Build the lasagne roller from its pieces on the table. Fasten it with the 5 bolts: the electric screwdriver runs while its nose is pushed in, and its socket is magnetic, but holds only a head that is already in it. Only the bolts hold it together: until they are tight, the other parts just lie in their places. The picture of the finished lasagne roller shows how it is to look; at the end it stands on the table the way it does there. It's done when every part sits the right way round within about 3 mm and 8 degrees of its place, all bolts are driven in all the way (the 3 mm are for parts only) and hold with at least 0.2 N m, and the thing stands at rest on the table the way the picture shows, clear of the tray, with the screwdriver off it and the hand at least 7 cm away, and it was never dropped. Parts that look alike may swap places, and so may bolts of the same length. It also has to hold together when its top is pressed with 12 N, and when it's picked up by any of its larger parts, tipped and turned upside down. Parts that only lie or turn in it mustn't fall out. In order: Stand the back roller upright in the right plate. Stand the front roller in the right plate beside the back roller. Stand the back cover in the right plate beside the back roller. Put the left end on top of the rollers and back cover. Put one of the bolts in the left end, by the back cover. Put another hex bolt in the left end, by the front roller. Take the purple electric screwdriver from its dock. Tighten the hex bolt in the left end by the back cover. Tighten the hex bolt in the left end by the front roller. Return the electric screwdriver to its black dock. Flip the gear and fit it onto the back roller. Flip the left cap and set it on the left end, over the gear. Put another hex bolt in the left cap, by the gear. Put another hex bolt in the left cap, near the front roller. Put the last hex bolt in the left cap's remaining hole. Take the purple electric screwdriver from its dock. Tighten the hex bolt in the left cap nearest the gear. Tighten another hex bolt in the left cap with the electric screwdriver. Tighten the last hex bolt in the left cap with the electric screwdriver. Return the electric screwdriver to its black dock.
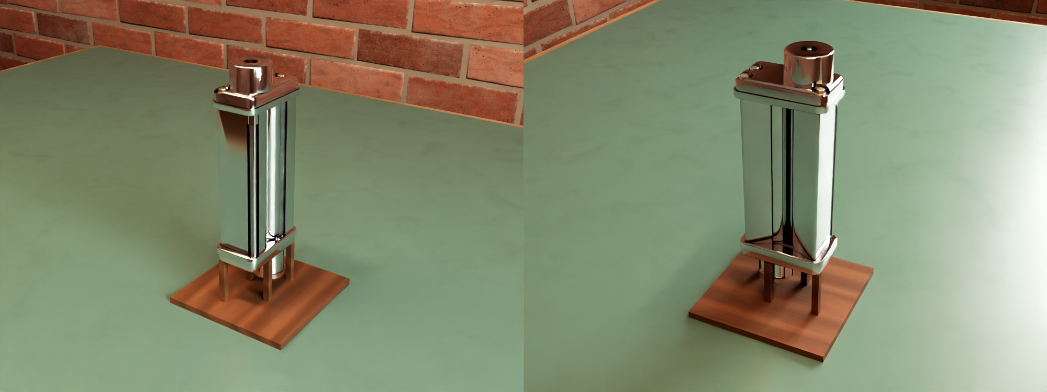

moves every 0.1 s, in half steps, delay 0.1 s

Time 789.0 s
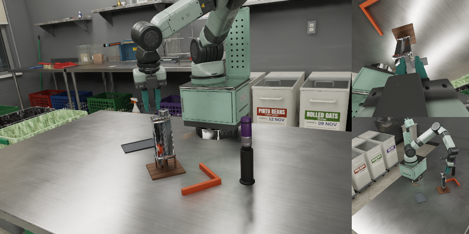C517 R476558471495598519402499479026e548472491

R497500503472506494500
R499512502482504496500
R500526500490502498500
R501534498
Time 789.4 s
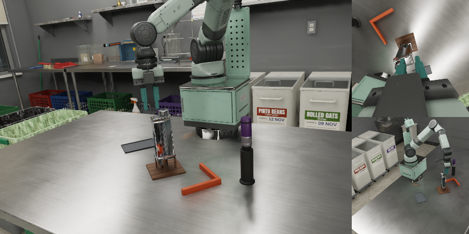C517 R475559472500600501401500483026e544463498

R500532500
R502522501
R500510500
hold
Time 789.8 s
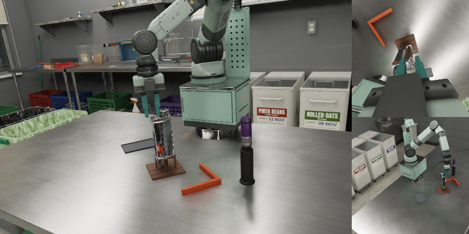C517 R476565472500600500401500483026e542465496

hold
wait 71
R500500500496500498497
R500500500490500498508
R501502503484500497497
